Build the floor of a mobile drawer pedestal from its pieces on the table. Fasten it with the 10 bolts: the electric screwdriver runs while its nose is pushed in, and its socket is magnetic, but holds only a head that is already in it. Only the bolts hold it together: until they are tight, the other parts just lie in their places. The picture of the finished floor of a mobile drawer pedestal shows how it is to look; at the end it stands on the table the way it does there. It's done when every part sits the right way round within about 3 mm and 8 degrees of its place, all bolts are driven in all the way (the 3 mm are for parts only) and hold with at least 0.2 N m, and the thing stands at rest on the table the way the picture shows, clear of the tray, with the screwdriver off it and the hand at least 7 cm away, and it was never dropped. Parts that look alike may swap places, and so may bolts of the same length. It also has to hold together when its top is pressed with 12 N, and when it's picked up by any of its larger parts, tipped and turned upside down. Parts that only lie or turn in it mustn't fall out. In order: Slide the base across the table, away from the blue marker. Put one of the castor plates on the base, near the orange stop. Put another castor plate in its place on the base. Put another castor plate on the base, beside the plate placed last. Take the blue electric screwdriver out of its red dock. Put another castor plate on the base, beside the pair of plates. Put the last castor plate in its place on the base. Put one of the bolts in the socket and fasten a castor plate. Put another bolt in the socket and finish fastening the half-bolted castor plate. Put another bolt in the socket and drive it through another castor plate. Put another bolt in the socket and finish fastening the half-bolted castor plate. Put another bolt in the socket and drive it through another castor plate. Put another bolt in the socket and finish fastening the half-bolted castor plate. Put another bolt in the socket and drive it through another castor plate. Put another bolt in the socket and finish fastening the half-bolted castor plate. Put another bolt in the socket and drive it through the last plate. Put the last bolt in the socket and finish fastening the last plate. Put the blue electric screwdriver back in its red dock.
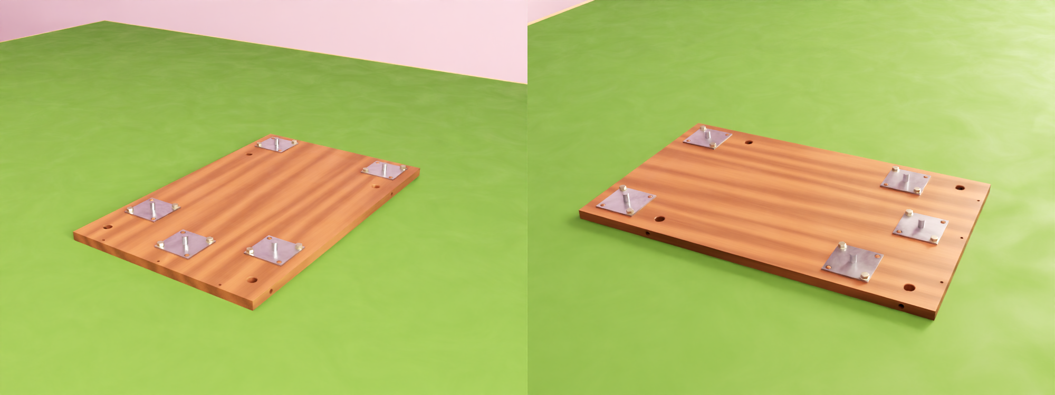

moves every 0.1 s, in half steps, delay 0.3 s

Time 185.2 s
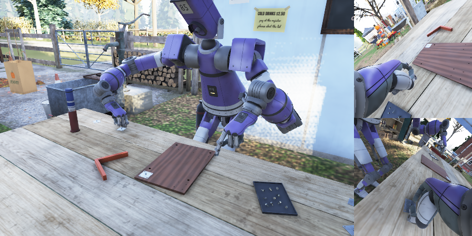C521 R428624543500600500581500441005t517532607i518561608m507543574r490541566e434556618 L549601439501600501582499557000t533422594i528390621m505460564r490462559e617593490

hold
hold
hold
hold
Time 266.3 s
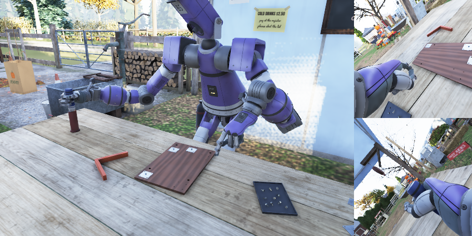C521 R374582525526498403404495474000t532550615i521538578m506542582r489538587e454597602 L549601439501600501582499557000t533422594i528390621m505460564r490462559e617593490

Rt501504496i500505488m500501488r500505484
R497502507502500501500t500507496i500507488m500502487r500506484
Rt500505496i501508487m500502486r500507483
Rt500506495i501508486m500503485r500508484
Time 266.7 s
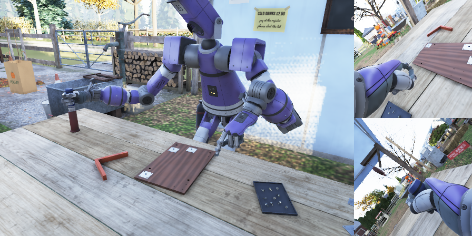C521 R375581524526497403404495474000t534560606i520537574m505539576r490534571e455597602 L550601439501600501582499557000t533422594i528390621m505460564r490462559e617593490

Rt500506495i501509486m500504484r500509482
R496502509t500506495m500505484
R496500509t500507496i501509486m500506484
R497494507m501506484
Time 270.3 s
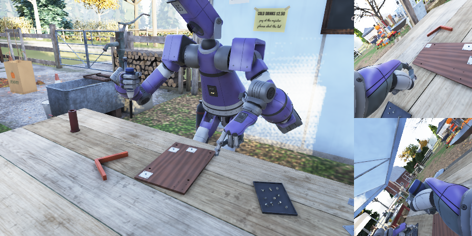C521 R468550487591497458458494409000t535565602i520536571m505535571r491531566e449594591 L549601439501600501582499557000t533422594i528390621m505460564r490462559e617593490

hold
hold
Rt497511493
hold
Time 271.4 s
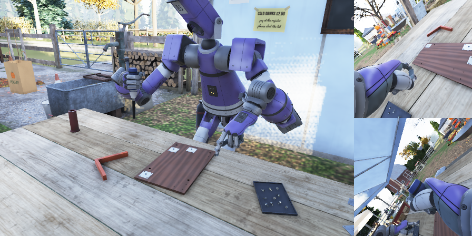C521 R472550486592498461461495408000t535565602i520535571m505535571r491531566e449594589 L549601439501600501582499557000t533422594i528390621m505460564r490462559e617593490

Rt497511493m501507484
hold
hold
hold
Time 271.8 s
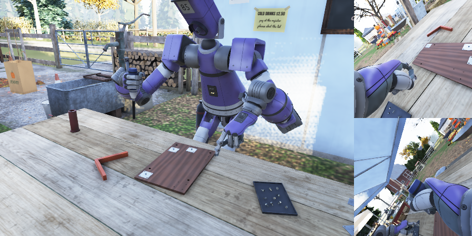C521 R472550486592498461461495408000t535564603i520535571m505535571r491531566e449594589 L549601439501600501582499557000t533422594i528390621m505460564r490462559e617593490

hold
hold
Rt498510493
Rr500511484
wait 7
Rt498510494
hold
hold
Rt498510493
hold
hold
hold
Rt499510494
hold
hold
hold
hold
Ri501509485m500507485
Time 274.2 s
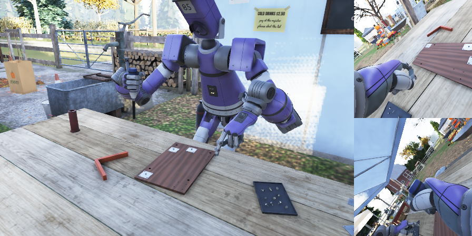C521 R472550486592498461461495408000t536565602i519535571m505535571r491531566e449594589 L549601439501600501582499557000t533422594i528390621m505460564r490462559e617593490

hold
hold
hold
hold
hold
Rt497510493
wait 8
Rt498509494
hold
hold
hold
E501500
Ri502509485 E516500
Rm501508485 E544500
E578500
E609500
E628500
E628500
E611500
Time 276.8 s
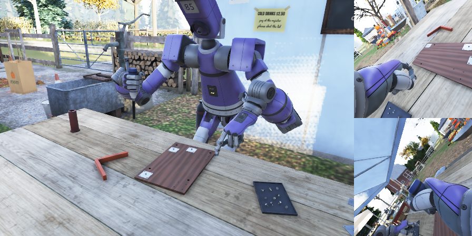C521 R472550486592498461461495408000t536565602i520535571m505535571r491531566e449594589 L549601439501600501582499557000t533422594i528390621m505460564r490462559e617593490

E579500
hold
hold
hold
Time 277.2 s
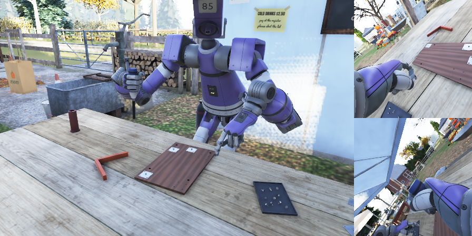C521 R472550486592498461461495408000t536565602i520535571m506535571r491531566e449594589 L549601439501600501582499557000t533422594i528390621m505460564r490462559e617593490

hold
Rt499509494
hold
hold
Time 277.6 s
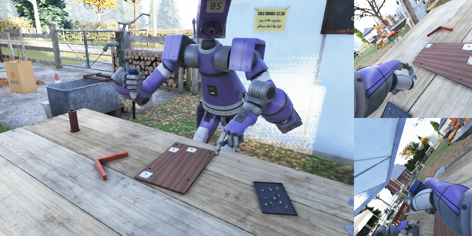C521 R472550486592498461461495408000t536565602i520535571m506535571r491531566e449594589 L549601439501600501582499557000t533422594i528390621m505460564r490462559e617593490

Rr499511484
hold
hold
Rt498509495
hold
hold
hold
Rt497510494r500511484
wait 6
Rt498510493
hold
hold
hold
hold
Rm500508485r501512484
Ri502509486
hold
hold
hold
hold
Rr500511484 Lt500500501
Lt499511513i497501501m500500501
Lt495537528i492502502m500499504r500499502
Lt490566531i492503503m501498507r500499504
Lt486576517i492504502m501499506r500498506
Rr499511484 Lt487551505i493503501m501498507r500498506
Lt491532495
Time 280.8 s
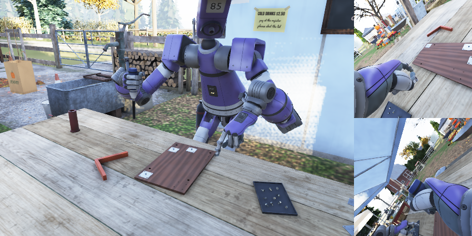C521 R472550486592498461461495408000t536564602i520535571m505535571r491531566e449594589 L549601439501600501582499557000t532433607i525390622m505459565r490462559e617593490

Lm500498503
hold
Li500499500
Ri501509485
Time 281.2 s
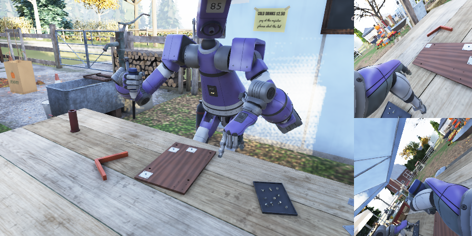C521 R472550486592498461461495408000t536564602i520535571m505535571r491531566e449594589 L549601439501600501582499557063t517505625i516395624m507457573r490460566e617593490

hold
hold
hold
Rt498509494
hold
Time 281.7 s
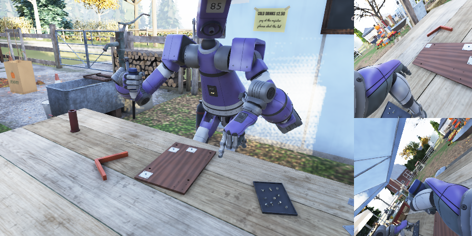C521 R472550486592498461461495408000t536564602i520535571m505535571r491531566e449594589 L549601439501600501582499557071t515512623i515395624m506456574r490460566e617593490

hold
Rr500511484
Rm501508485
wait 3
Ri502509486 Lt500494502i500506502
R498498504 L502500498500498500500t500487502i500512502
R494498506500502502500 L506500496502496498500t500485501i500516500
R486496518500504502500 L520502491506488494500t500488498i500512497
R475492529498508500500 L536504483510480490500t500492493i500509490
R461488545496512498500r501512484 L557508473516468484500t500491487i501510483
R450486557496514498500 L571510464521458481500t500490484i501511485
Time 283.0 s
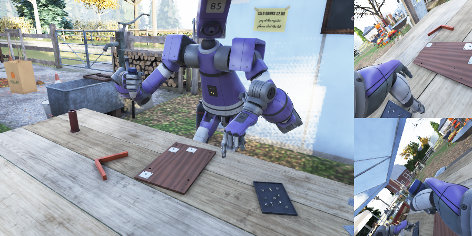C521 R471550487592498460460495408000t536564602i520535571m506535571r491531566e449594590 L550601438502600502581497559051t515499625i515409625m506456574r490460566e617593490

R442486567496516498500 L583514458523452481500t500490488i501510492e527460477
R444484567494516496500 L589514456522450483500t501488493i501511498e543448479
R452486557494514496500 L595514456518448486500t501489498i501512500e546446487
R465488543496510498500 L595512456514448490500t502489499i502512500
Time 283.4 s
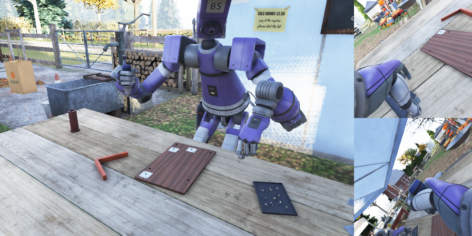C521 R462547497588496452452493413000t536564602i520535571m506535571r491531566e450593599 L563603433511598516562481576032t516487611i516423608m506456574r490460566e619590487

R475492527498506500500r500511484 L595512456510448494500t501492500i501505500
R488496514 L591514458506448496500i501504500
R496498506500500500500r499511484 L593514458500448496500t500495500i500502500
L595512458496448498500t499503499i500505498m500500499r500500499
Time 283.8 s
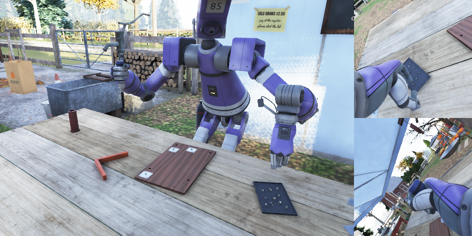C521 R453545507582491444443492418000t536565602i520535571m506535571r492531566e454594610 L583606424510594533529466589012t517474607i518436608m506456574r490460566e627580485

L597512463492448498500t500495496i501510495m500500497r500500497
L595512464488450496500t501488493i503515491
L593512464482450492500i503512493m500500497r500500497
L591512464476448489500t500505503i498492504m500500502r500500502
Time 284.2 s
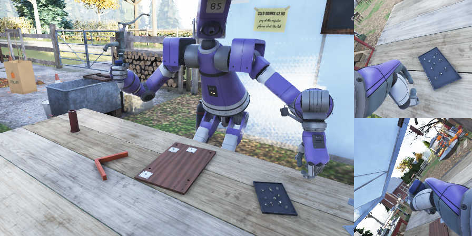C521 R452544508582491444443492418000t536565602i520535571m506535571r491531566e454594611 L602608416497594535493465593007t517470606i518440607m506456574r490460566e630578486

L587512466472450485500t500505505
L585512468470452483500t500505504i498490505
L571510474474460483500
L553508479478470487500
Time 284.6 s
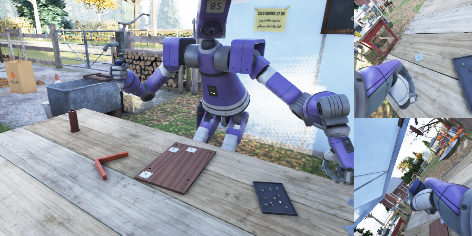C521 R452544508582491444443492418000t536565602i520535571m506535571r491531566e454594611 L621611408492598520457478588000t518464604i519446604m507456572r490460564e633579489

L534508487486480492500
L518504492492490494500
L506502496496496496500
hold
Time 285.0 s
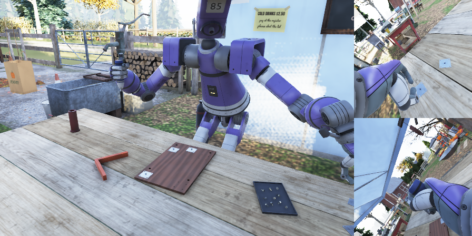C521 R452544508582491444443492418000t536564602i520535571m506535571r491531566e454594611 L635613402498600503434497575004t518467606i518439607m507456574r490460566e633581492

hold
Ri502509485 L500500500500500500500
hold
hold
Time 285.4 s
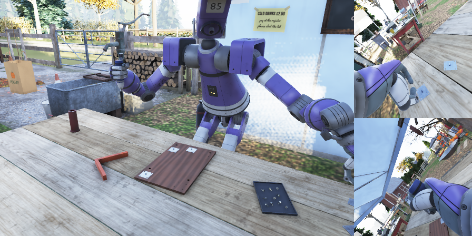C521 R452544508582491444443492418000t536564602i520535571m506535571r491531566e454594611 L636613401500600500432500573004t518467606i518439608m507456574r490460566e633582492

hold
hold
hold
Rm500507485
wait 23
Rm501508485
hold
hold
hold
hold
hold
hold
hold
Rr500512484
hold
hold
hold
hold
hold
hold
hold
hold
hold
hold
hold
hold
Ri501509486
hold
Rm500508485
hold
hold
hold
hold
hold
hold
Ri502509486
hold
hold
hold
hold
hold
hold
hold
hold
hold
L500504500
L500510500
L500524498500498500500
Rr499511484 L500536496
L500544496
L500546498
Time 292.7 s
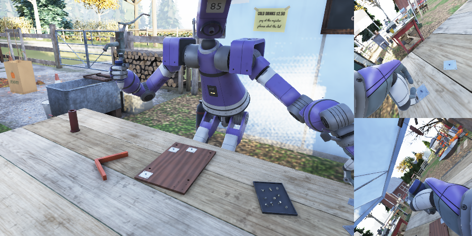C521 R452544508582491444443492418000t536565602i520535571m505535571r491531566e454594611 L636614401500600500432500573004t518467606i518439608m507456574r490460566e633582492

Rm501508485 L500538498500498500500
L500530498
L500518500
L500510500
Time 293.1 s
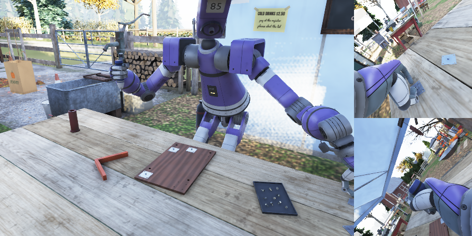C521 R452544508582491444443492418000t536565602i520535571m505535571r491531566e454594611 L636624400500600501431500573004t518467606i518439608m507456574r490460566e631585493

hold
hold
Rr500511484
hold
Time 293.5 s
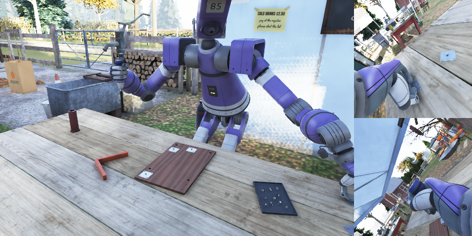C521 R452544508582491444443492418000t536565602i520535571m506535571r491531566e454594611 L636627400500600501431500572004t518467606i518439607m507456574r490460566e629586493

hold
hold
Li500499501
hold
hold
Rt497509494
Ri502509485
hold
hold
hold
hold
Rt498509495
hold
hold
Li499499500
hold
hold
Li499500501
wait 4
L498504500
L498504502t500498500i500502500
L498504502t500498499i500503499
Rt498510493m500508485 Lt500496498i501505498m500500497r500500497
Lt500495497i501505497
Rr501512484 Lt500497499i500503499m500500497r500500497
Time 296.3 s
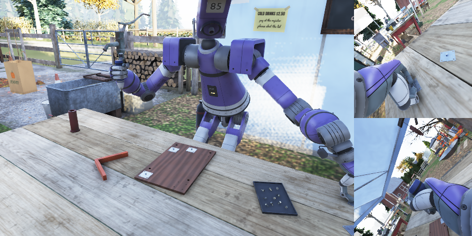C521 R452544508582491444443492418000t536564603i520535571m506535571r491531566e454594611 L636627400500600500431500572003t518466606i518440608m507456574r490460566e629586493

Lt500497499i500502499m500500497r500500497
Li500502500m500500497
Lt500497499i500503499m500500497r500500497
Lm500500497r500499497
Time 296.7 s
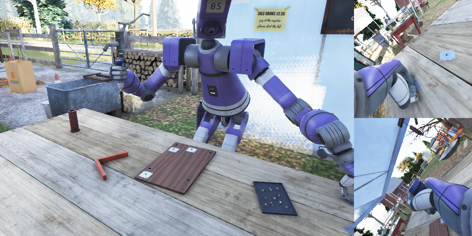C521 R452544508582491444443492418000t536565602i520535571m505535571r491531566e454594611 L636628400500600501431500572000t518462604i519444606m507456571r490460563e629586493

Rr500511484 Li500503499m500500497
Rt498509494 Lm500500497r500499497
Rr499511484 Lt500497499i500504499m500500497
Li501504499m500499498r500499498
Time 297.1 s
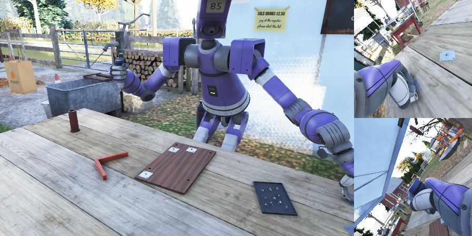C521 R452544508582491444443492418000t536565602i520535571m505535571r492531566e454594611 L636627400500600501431500572000t518461604i519444606m507456567r490459559e629586493

hold
Lt501496499m500499499r500499499
hold
Li500504498
Lt500496499i500505498
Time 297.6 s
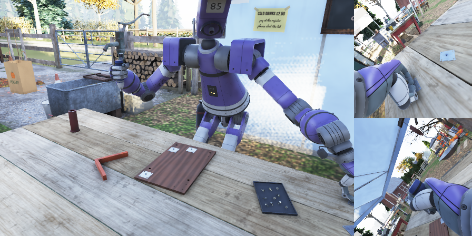C521 R452544508582491444443492418000t536565602i520535571m505535571r491531566e454594611 L636627400500600501431500572000t518461604i519445607m507456563r490458556e629586493

hold
hold
hold
hold
hold
Rm501508485
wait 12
Li501505497
hold
hold
hold
Ri502509486
hold
hold
hold
hold
hold
hold
hold
L500502500
Rm500508485 L500496500
L500490500
L498480502500502500500
L494472504500504500500
L482466512500510500500t501495498
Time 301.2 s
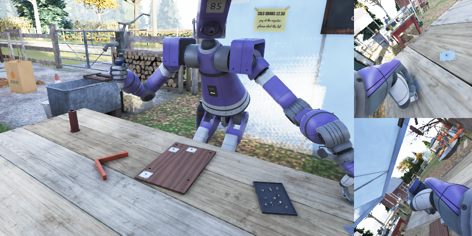C521 R452544508582491444443492418000t536565602i520535571m506535571r491531566e454594611 L636627400500600501431499572000t518461605i519445607m507455563r490457556e629586493

L471468519500518500500
L455474529500528500500
L441482536500536502500e521504535
L429490544500542502500
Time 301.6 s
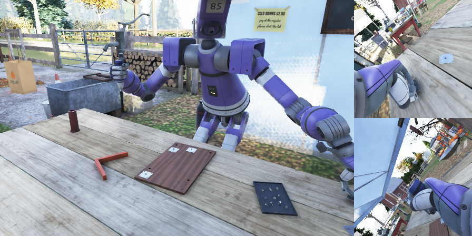C521 R452544508582491444443492418000t536565602i520535571m505535571r491531566e454594611 L634622401500600501433500574000t518461605i519445607m507455563r490457556e631585494

L423496548500546500500
L419500550502548500500
L421500548502548502500
Rr500512485 L421498548502548502500
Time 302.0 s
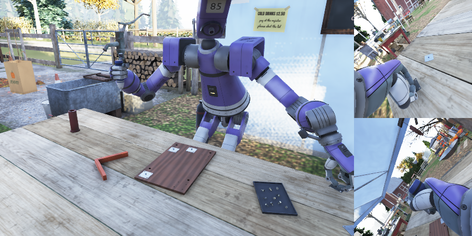C521 R452544508582491444443492418000t536565602i520535571m505535571r491531566e454594611 L625618407500600500449500586000t518461606i519445607m507455563r490457556e635586501

R500500500 L421498550500548502500
L421498550500548502500
L421500550500550502500
L421500548502548500500
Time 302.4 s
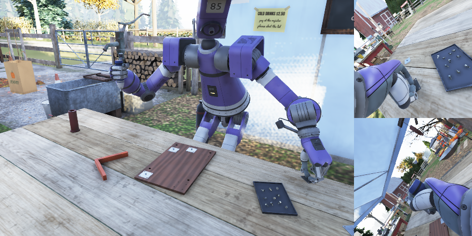C521 R452544508582491444443492418000t536565602i520535571m505535571r491531566e454594611 L606617419500600500486500599000t518461606i519445607m507455563r490457556e637588508

L419500548502548500500
L419498548500548502500
L419498552500548502500
L423498550502548502500
